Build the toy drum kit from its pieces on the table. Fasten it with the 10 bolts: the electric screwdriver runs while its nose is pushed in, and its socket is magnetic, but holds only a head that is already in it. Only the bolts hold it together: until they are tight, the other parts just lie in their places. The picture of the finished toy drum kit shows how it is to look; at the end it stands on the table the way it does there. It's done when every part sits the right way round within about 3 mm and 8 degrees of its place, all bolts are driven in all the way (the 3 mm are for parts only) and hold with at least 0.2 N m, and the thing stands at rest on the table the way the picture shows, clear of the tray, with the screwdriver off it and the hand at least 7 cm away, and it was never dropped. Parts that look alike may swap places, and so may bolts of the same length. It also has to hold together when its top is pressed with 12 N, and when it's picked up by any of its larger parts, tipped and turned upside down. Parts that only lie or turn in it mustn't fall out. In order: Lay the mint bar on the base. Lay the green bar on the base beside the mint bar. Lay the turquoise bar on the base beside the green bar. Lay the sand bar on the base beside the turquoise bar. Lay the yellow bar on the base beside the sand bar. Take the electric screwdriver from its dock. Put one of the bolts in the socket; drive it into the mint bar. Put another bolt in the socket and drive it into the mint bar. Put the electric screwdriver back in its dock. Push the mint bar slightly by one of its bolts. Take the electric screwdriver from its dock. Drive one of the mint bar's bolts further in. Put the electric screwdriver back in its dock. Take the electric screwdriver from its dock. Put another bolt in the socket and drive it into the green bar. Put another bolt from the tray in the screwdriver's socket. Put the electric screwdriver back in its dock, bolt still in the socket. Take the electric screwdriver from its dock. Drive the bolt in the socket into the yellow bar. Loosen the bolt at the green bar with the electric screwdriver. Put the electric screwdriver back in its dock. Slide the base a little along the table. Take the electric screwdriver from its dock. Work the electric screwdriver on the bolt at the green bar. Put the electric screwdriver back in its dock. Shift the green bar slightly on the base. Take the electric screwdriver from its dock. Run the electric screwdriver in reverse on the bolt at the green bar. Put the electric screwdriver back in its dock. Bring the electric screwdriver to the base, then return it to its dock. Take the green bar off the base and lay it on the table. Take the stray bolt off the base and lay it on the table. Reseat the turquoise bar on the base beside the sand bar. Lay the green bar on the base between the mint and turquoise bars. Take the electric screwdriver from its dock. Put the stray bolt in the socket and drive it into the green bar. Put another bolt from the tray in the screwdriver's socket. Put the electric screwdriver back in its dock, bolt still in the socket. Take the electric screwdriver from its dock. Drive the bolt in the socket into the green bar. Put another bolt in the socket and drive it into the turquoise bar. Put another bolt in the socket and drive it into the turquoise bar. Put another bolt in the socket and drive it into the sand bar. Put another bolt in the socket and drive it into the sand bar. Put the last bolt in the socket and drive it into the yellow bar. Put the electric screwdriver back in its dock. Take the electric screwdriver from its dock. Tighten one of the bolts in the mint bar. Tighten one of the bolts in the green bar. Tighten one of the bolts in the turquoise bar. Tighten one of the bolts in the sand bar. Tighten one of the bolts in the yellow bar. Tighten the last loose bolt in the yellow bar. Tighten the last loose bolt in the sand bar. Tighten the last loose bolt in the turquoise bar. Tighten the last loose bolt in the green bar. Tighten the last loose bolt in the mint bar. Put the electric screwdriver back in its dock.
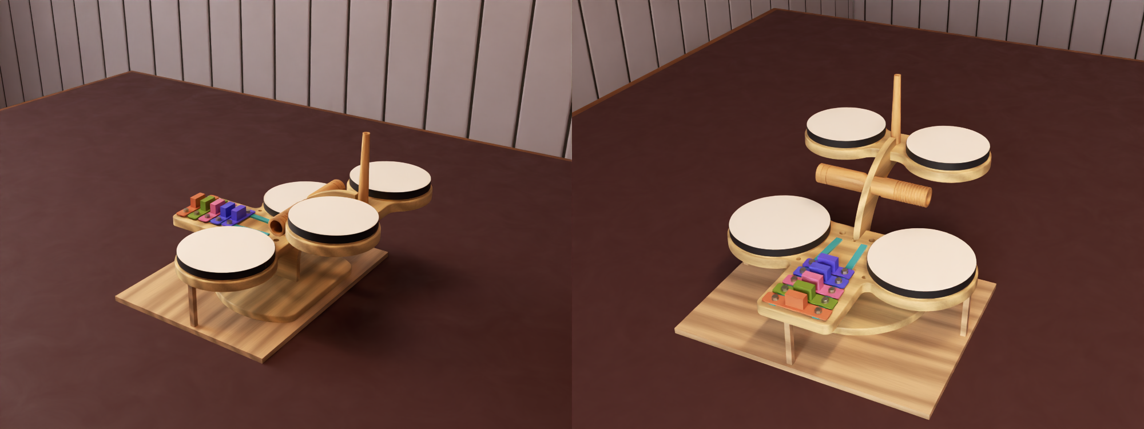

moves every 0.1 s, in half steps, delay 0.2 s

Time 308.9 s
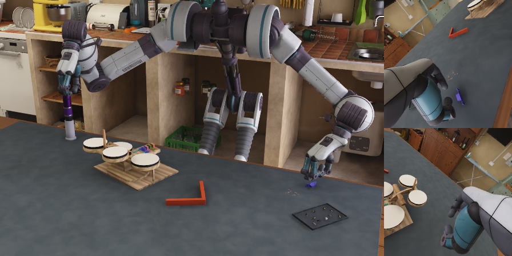C521 R384627662500600500479500402012t524536633i526581635m509555593e382641778 L609689603500600500585500553012t524465634i526419635m509446593e671657716

L499530503
L500522500
L502512499
L502508499
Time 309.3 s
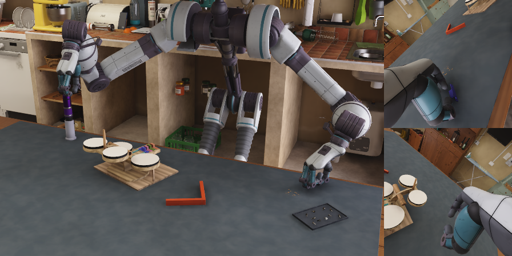C521 R384627662500600500479500402012t524536633i526581635m509555593e382641778 L609695604500600500585500553012t524465634i526419635m509446593e670659718

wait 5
Li499500500
hold
hold
L498498501
L497496504
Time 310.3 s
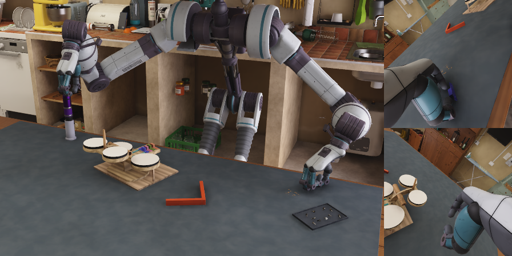C521 R384627662500600500479500402012t524536633i526581635m509555593e382641778 L609696604500600500585500553011t524465634i526419635m509446593e670660718

L495496507
L494496510
L492498511
L492498511
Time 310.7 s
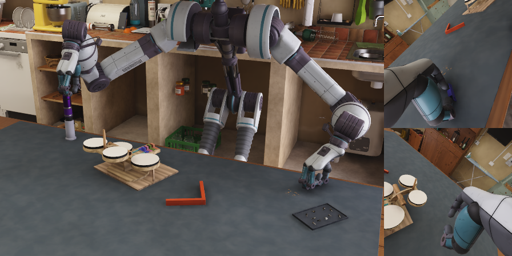C521 R384627662500600500479500402012t524536633i526581635m509555593e382641778 L608695605500600500584500554012t524465634i526419635m509446593e670660719

L493500513
L495500512
L495500512
L493500513
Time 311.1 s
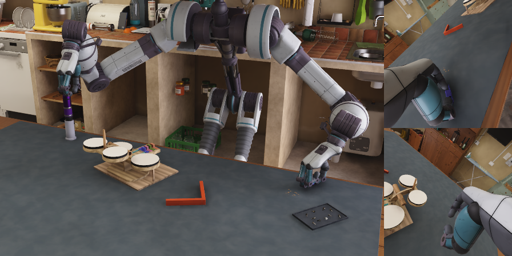C521 R384627662500600500479500402012t524536633i526581635m509555593e382641778 L607695607500600500584500553012t524465634i526419635m509446593e671660721

L493500513
L496502509
L499502503
L502502499
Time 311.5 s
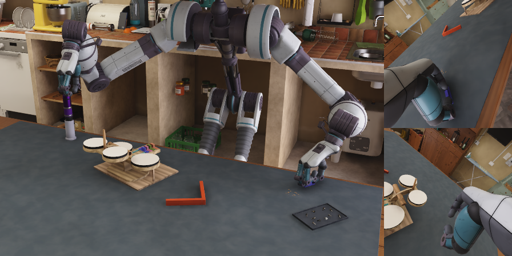C521 R384627662500600500479500402012t524536633i526581635m509555593e382641778 L605695610500600500584500553012t524465634i526419635m509446593e671660723

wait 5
Lt500498500i500502500
Lt500499499m500500499
Lt500498499i500503499m500500497
Lt500498499m500501496
Li500502499m500500496
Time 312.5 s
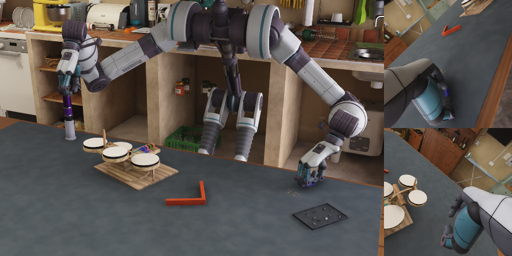C521 R384627662500600500479500402012t524536633i526581635m509555593e382641778 L606695610500600500585500553009t524463633i526421635m509446592e671660723

Lt500498500m500500496
Li500501500m500500496
Li500501500m500500497
Lt500498500i500501500m500499497
